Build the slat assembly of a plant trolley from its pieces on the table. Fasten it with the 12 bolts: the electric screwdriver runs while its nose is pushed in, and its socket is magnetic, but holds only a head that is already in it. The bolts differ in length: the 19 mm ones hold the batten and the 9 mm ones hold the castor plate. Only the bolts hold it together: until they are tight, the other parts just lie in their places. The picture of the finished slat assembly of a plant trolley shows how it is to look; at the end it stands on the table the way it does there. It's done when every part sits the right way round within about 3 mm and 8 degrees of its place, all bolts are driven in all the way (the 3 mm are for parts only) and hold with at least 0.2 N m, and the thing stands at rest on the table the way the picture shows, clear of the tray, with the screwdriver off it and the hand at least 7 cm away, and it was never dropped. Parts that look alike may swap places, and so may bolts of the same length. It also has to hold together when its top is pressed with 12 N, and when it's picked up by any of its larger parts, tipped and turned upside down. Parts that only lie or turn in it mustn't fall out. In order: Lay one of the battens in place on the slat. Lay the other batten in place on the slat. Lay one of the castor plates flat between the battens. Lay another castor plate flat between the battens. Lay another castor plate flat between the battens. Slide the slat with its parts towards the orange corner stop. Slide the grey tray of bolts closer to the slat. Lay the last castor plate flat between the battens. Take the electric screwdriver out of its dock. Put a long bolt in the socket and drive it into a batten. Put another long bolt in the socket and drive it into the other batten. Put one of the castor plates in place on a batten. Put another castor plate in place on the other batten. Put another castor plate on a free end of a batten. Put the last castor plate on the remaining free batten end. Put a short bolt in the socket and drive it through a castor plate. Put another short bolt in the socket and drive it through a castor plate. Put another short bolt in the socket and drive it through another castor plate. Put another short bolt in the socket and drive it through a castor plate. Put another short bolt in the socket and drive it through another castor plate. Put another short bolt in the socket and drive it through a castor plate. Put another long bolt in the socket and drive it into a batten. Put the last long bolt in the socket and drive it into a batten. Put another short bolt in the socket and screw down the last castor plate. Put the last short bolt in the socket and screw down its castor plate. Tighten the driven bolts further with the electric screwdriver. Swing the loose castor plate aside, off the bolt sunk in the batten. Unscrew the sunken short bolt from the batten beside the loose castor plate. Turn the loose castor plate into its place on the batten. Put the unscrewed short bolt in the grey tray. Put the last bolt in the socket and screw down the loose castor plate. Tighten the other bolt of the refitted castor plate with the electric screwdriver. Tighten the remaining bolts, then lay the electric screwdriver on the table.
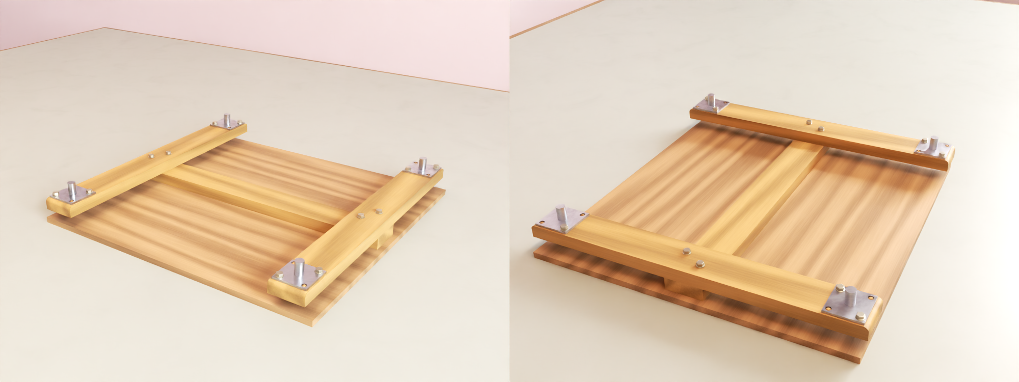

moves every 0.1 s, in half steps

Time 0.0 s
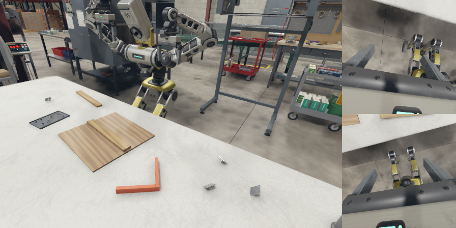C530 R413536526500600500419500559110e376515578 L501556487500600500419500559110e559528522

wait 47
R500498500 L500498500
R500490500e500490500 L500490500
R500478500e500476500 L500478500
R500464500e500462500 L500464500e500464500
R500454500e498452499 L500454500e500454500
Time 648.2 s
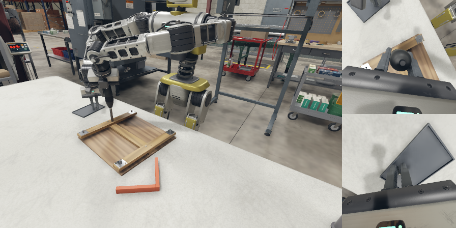C530 R401622473500600500409500458011e397532535 L435582434494590543599500515035e509518400

L500498500
L508496495505500508500
R500502500500502500489 L516496489511500516500
L526498481517500522500
R500502500500500500500 L531500479520500529500
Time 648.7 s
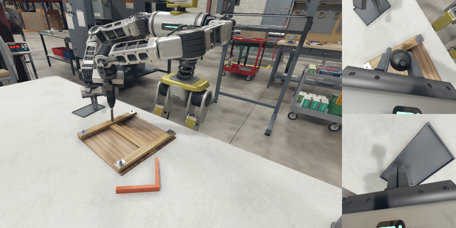C530 R401622473500600500409500459002e397532536 L440582431483585550598510516035e517520394

L534504476522500530500e582536462
L534506476522500530500
L524504480517500522500
L515498488510500514500
L506492494503502507500
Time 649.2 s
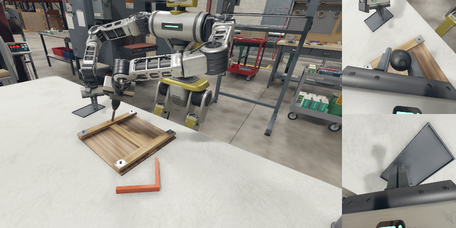C530 R401622473500600500409500458002e397531536 L446582426467571562594527519035e534530387

L503486499
L500478500
L498466499
L501454494
L503444488501502498500e503466492
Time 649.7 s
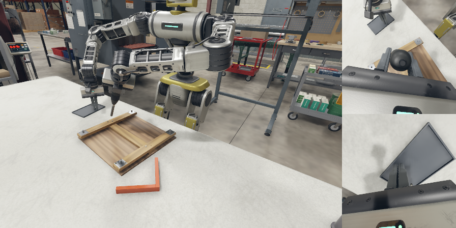C530 R401622473500600500409500458002e397531536 L446576425467571562594528518035e536527386

L500436477498504499500
L499430467495506497500
L499430464495506497500
L499436464497506498500
L500454474497504498500
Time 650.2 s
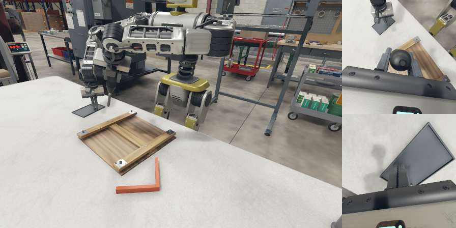C530 R401622473500600500409500458002e397532536 L446558417472574561596526513035e534517385

L501470484498504499500
L500486493e497486501
L500494496
hold
hold
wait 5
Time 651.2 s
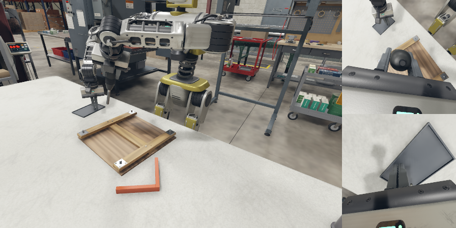C530 R401622473500600500409500458002e397532536 L446554415473575561596526511035e533514386

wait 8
R500496500
R500490500
R499476497499504497500
R503464495499508497500
R509460485498520492500
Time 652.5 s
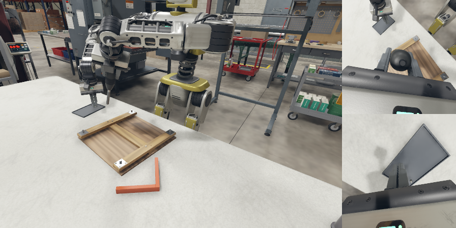C530 R401617472501600500408501461002e396530537 L446554415473575561596526511035e533514386

R517462476498534485500
R525468464499550476500
R531476453498560468500
R536480449500566465500e497504475
R537482448506568464500
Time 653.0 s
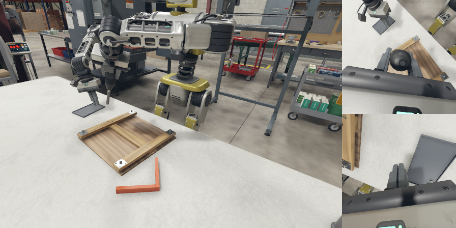C530 R409609461525596492404526512002e396530534 L446554415473575561596526511035e533514386

R535480447509568463500
R536482449513566461500
R535482451518564459500
R537482452521562459500
R537482452524560458500 L500498500
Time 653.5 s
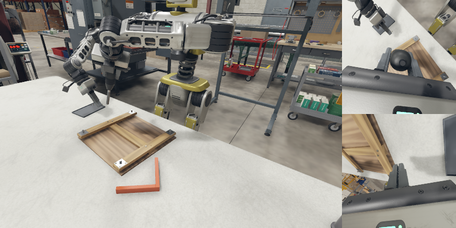C530 R418604448552584483443548566002e396534526 L446555415473575561596526511035e533514386

R536484449526558457500
R536488449530554455500
R536490449534552453500e507520458
R534490453537548452500
R530488451538546453500
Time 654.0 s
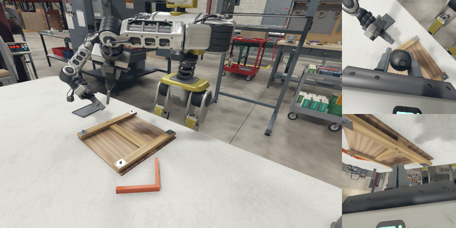C530 R427601434573563475502534594002e398540515 L446555415473575561596526511035e533514386

R531488453541542453500
R528488454543538454500
R526484457537530459500
R525480464530522467500
R520478475520514479500
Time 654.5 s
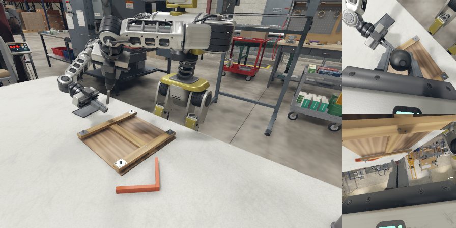C530 R434597423585543470535495594002e402546505 L446554415473575561596526511035e533514386

R514478485509508489500
R507480493503504495500
R505486496
R502492497
R500496500
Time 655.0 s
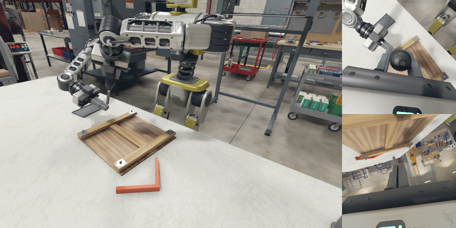C530 R436593421586541469537491592002e402545504 L446555415473575561596526511035e533514386

Re499492497
hold
hold
hold
hold
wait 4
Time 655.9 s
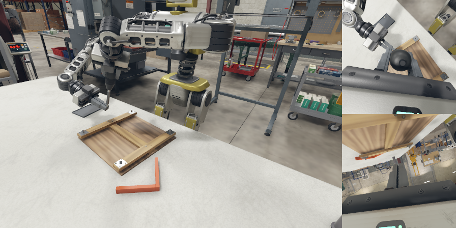C530 R436593421586541469537491592002e402544504 L446554415473575561596526511035e533514386

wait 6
L498502503
L494508506498500499500
L496510507
L498508503500498500500
L500504500503492499500
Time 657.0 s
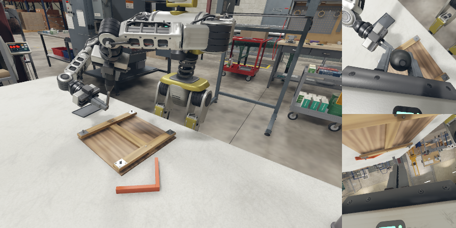C530 R436593422586541469537491592002e402544504 L445556416473575560596525511035e532514386

L499502497504484498500
L498500499509472494500
L498498499512458491500
L497496501514452490500
L496496500514450490500e531486491
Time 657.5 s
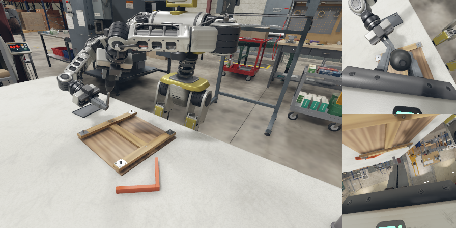C530 R436593421586540469537491593001e402544504 L445557416460572557590517541035e539515384

L494496499514450490500
L496496495515450491500
L498496496515450491500e526476495
Re498500499 L498498496515450491500
L498498496515450491500e516460501
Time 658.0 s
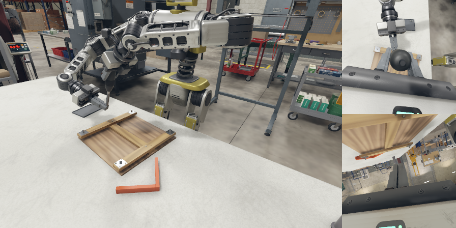C530 R436592421586541469537491592001e402544504 L444556415445570545566503575035e546509383

L498500496515452491500
L498494496514450490500
L499498497514452490500
L499500497509472494500
L500500500500498500500
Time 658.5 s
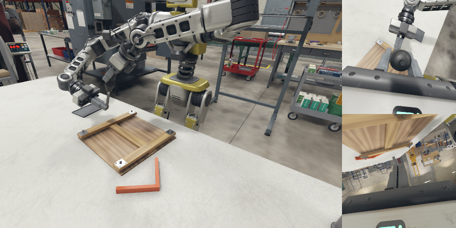C530 R436593421586541469537491592001e402544504 L443556415436571528528488595035e546498384

L502502501498508503500
hold
L500500500
hold
hold
L500498500500500500500
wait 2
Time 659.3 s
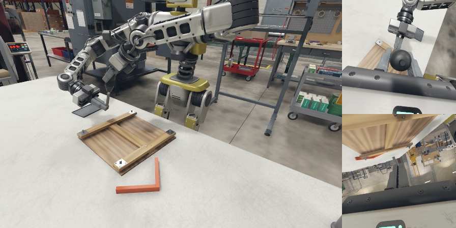C530 R436593421586541469537491592002e402544504 L443557415436571530531489594035e547499384

L500500500
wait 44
R500498500500500500515
R500500500500500500511
hold
hold
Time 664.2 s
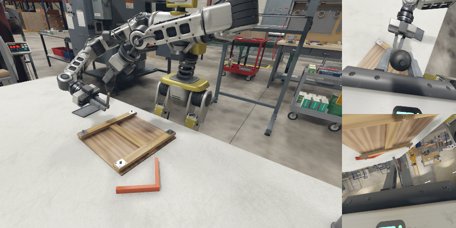C530 R436593421586541469537491592013e402544504 L443557415436571530531489594035e547499384

hold
R497500501 L500496500
R492496502 L500494500
R480494509495498504500
R470494519491494511500
R464498532482486522500 L506500499498502499500
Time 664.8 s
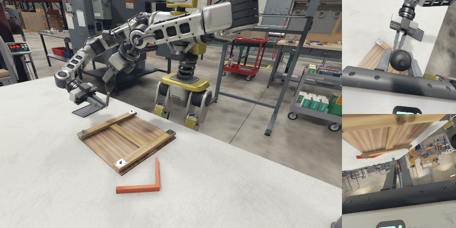C530 R431592424585544470534498594013e401543506 L443557415436571530531489594035e547499384

R460502546473478533500 L512500496498506499500
R458508556468472541500 L522504490497512498500
R460512560463466548500 L532508482493518496500
R462514561462460550500 L542510474491524495500e529518495
R458516564465456549503 L549512469489528495500
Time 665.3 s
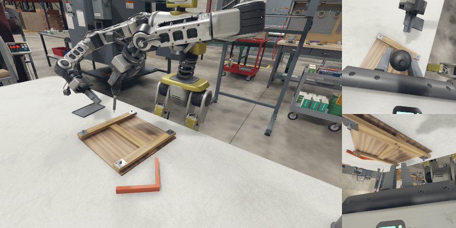C530 R420595439570567476498535593013e397537519 L451559410444575535545493589035e552503382

R457518565468452548500 L555514468489532495500
R458518564469450547500e492472547 L557514469490532494500
R458520564474446545500 L555512468488532493500
R456522567477444545503 L555512468487532494500e519502500
R455526566481442542503 L555512468488534493500
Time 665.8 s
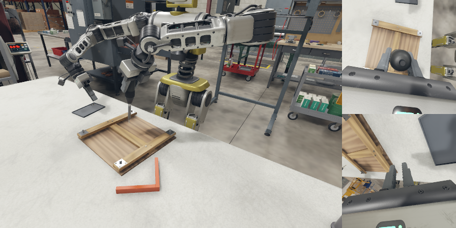C530 R409600457546588484440543567016e396530532 L466562401460582541569498572035e559507382

R455530566484442542496 L556512466488532493500
R454532563488440542500 L554512465488532493500
R455530561492436540500 L554510465487532494500
R458530561496436537500 L551512470489532495500
R458530561498438537500 L545516473490528494500e509496501
